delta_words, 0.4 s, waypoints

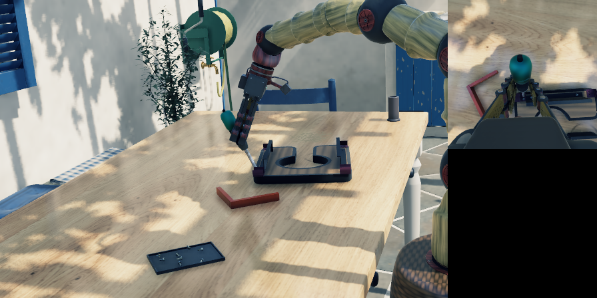R 11 452 1800, -37 93 6, 17 0 98, 30. Base. Camera 591, -2 26 96, 100 8 0

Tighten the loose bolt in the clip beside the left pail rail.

R left 2 up 6 tipleft 1 close 30 B500501500
